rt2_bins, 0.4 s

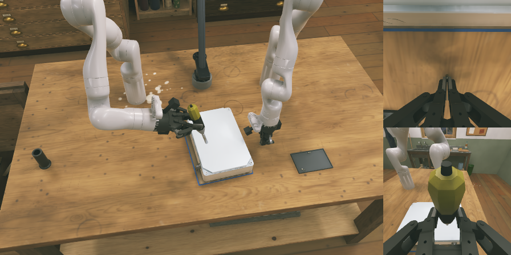R 473 -110 283, -8 94 -34, 100 9 2, 32. L 411 198 26, 0 3 -100, -99 -10 0, 2. Camera 1148 -214 1131, -61 8 -79, 14 99 0

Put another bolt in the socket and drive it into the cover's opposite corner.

0 120 163 134 128 128 128 255 129 131 143 95 128 126 255
